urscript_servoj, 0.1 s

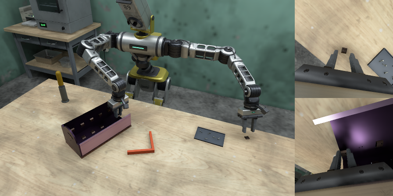R joints 101 2 -119 78 -71 73 4, 441 2 42, -6 -12 -99, 91 -42 0, 18. L joints 84 96 -100 69 -84 57 0, 333 698 48, 28 15 -95, 46 -89 0, 37. Torso joints 324. Base. Camera 1281 473 824, -77 -27 -58, -33 94 1
servoj([1.7569, 0.0289, -2.0727, 1.3626, -1.2454, 1.2745, 0.0723]) # right
rq_move(213) # right
servoj([1.4735, 1.6803, -1.7472, 1.2130, -1.4695, 1.0028, 0.0031]) # left
rq_move(170) # left
set_torso([0.324])
set_base([0.000, 0.000, 0.0000])

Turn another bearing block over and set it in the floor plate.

servoj([1.7395, 0.0241, -2.0817, 1.3555, -1.2571, 1.2613, 0.0735]) # right
rq_move(255) # right
set_base([0.000, 0.000, 0.0005])
